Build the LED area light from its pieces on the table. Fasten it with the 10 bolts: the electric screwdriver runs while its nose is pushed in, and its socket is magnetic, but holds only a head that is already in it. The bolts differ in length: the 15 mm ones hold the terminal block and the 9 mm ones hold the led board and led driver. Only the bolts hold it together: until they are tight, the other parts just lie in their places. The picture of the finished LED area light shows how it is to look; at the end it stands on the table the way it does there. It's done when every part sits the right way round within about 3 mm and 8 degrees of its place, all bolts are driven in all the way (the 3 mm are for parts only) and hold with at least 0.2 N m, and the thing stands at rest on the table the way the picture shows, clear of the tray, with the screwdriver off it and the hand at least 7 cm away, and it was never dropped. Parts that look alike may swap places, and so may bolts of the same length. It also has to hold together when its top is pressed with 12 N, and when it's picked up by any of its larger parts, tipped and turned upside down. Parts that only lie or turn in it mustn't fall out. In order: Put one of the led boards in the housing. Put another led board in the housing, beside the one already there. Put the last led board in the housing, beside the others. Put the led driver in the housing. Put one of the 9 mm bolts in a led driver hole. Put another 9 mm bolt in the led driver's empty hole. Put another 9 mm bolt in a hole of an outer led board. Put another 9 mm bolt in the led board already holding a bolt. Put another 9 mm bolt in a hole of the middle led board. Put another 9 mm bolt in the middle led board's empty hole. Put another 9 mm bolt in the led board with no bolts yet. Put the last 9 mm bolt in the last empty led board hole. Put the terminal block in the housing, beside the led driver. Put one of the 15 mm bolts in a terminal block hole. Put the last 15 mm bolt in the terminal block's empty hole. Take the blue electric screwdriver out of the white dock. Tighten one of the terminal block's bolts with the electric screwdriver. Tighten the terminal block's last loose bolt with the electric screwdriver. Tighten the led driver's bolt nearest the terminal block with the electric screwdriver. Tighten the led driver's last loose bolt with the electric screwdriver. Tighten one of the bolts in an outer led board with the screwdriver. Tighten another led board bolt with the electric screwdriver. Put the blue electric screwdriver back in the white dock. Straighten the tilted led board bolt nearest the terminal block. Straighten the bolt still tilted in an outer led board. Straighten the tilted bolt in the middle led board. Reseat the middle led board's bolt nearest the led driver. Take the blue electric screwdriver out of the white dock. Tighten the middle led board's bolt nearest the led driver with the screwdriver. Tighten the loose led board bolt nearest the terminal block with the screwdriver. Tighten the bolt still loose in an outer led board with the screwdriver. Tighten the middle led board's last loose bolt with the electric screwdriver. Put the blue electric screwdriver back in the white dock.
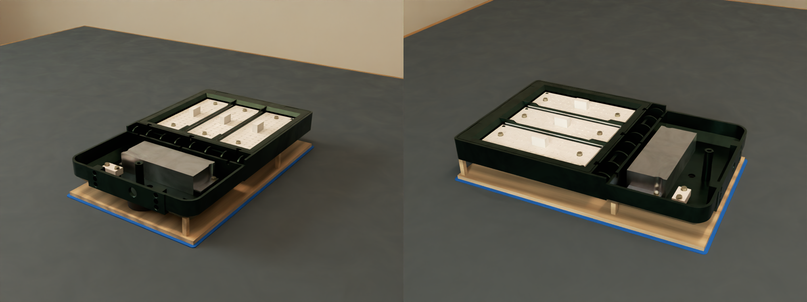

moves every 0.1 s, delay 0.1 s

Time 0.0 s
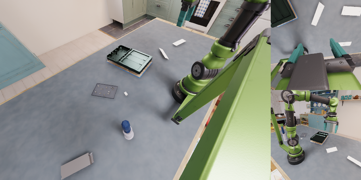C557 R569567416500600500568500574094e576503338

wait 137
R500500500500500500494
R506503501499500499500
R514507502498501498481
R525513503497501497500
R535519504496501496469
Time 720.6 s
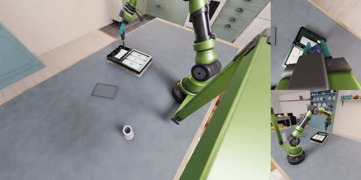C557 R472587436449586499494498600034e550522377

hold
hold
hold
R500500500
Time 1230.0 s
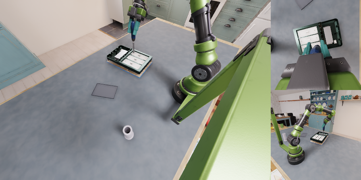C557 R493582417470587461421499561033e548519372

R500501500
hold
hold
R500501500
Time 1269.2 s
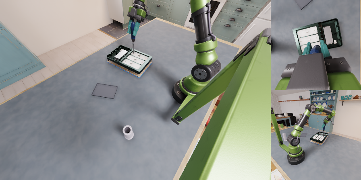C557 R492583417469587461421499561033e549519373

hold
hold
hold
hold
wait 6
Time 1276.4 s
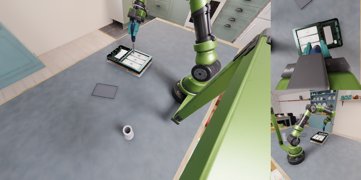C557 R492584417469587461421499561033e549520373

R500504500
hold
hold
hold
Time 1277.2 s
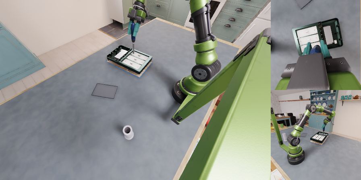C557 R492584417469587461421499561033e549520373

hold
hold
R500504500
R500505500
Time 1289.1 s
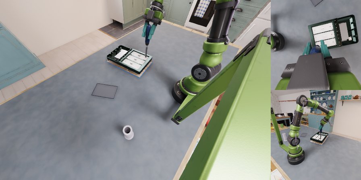C557 R515581402469587461420499560033e563508357

R501502500
hold
R501500500
R500500500
hold
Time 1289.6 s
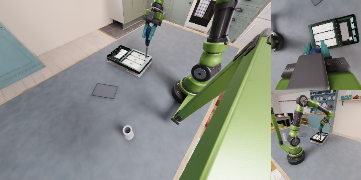C557 R515582402469587461420499561033e563508357

R499500500
R498500500
hold
hold
R500500500
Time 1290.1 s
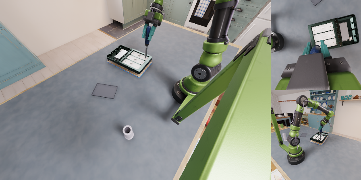C557 R515582402469587461420499560033e562508357

R501501501
hold
hold
hold
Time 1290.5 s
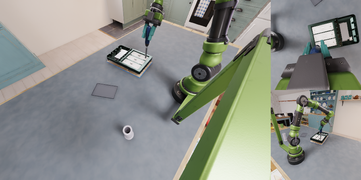C557 R515582402469586460420499560033e562508357

hold
hold
hold
hold
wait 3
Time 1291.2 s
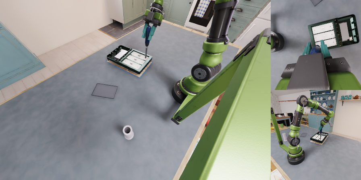C557 R515582402469586460420499560033e562508357

hold
hold
hold
hold
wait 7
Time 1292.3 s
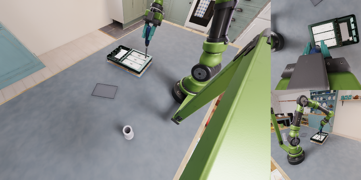C557 R515582402469586460420499560033e562508357

hold
hold
hold
hold
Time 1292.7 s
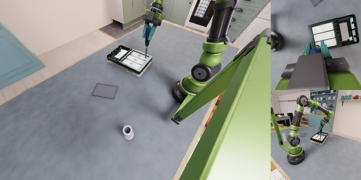C557 R515582402469586460420499560033e562508357

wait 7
R500502500
hold
hold
hold
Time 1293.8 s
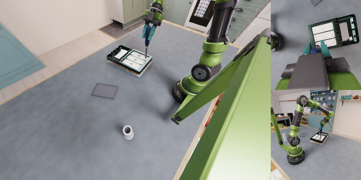C557 R515582402469586461420499561033e562508357

R500502500
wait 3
R500503500
hold
R500502500
hold
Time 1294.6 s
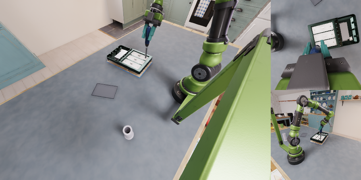C557 R515583402469587461420499561033e562508357

R501502500
hold
hold
R500503500
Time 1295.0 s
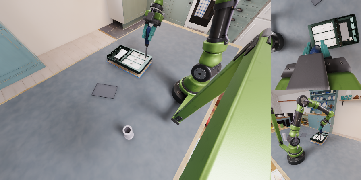C557 R515583402469586461420499561033e562508357

hold
hold
R500503499
hold
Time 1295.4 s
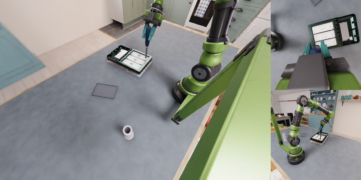C557 R515583402469587461420499561033e562508357

hold
R500503500
R500503500
hold
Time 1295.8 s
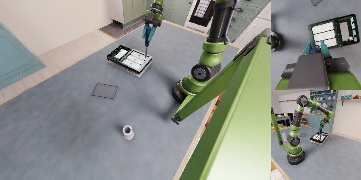C557 R515583402469587461420499561033e562508357

R501502500
hold
hold
hold
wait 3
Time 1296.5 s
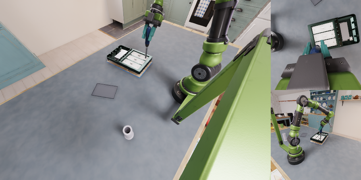C557 R515583402469586461420499560033e562508357

hold
hold
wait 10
R500503499
hold
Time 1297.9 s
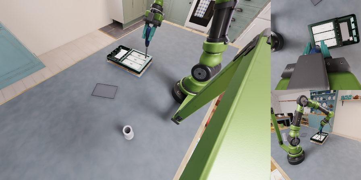C557 R515583402469586461420499561033e562508357

hold
R500503500
R500504500
hold
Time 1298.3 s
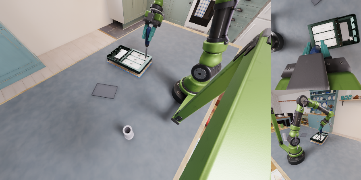C557 R515583402469587461420499561033e562508357

hold
hold
R501504500
hold
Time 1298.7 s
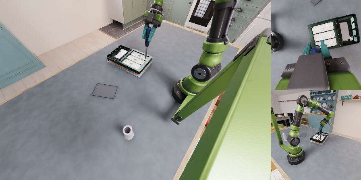C557 R515584402469587461420499560033e562508357

hold
hold
R500504500
hold
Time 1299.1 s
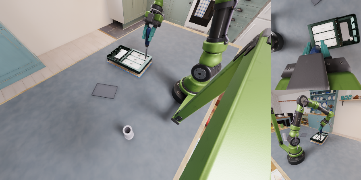C557 R515584402469586461420499560033e562508357

R499504500
hold
hold
R500503499
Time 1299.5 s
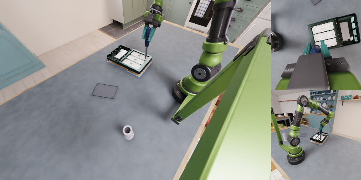C557 R515584402469587461420499561033e562508358

hold
R500504499
hold
R500504499
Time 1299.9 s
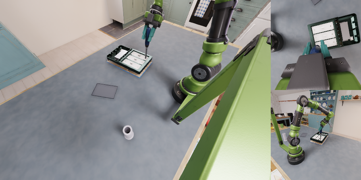C557 R515584402469587461420499561033e562508358

R500504499
R500504499
hold
R500504499
